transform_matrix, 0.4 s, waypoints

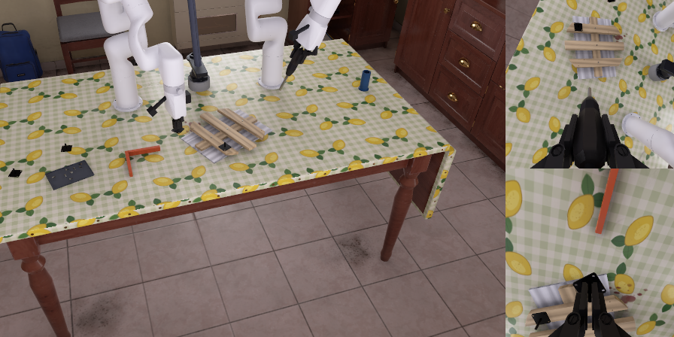R 416 -180 875, -1 0 -100, -98 -22 1, 5. L 401 299 1079, -8 -38 -92, -92 -33 22, 31. Camera 1942 -414 1961, -72 25 -65, 31 95 3
right matrix: 0.221 -0.975 -0.006 0.416 -0.975 -0.221 -0.004 -0.180 0.002 0.007 -1.000 0.875; gripper: 0.005
left matrix: 0.391 -0.917 -0.082 0.401 -0.861 -0.333 -0.383 0.299 0.324 0.220 -0.920 1.079; gripper: 0.031

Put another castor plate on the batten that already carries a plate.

right matrix: -0.033 -0.999 -0.006 0.368 -0.999 0.033 0.002 -0.103 -0.002 0.006 -1.000 0.866; gripper: 0.000
left matrix: 0.390 -0.917 -0.080 0.400 -0.862 -0.333 -0.383 0.300 0.325 0.218 -0.920 1.080; gripper: 0.000
